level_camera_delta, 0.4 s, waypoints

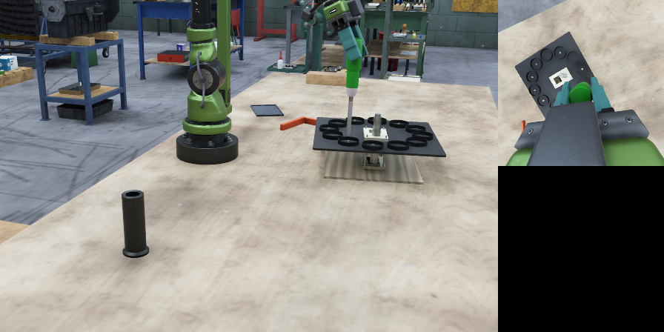R 255 198 1362, 40 89 -21, -47 0 -88, 38. Camera 504, 0 33 94, 100 -1 0

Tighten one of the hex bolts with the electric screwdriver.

R501505502500500500490
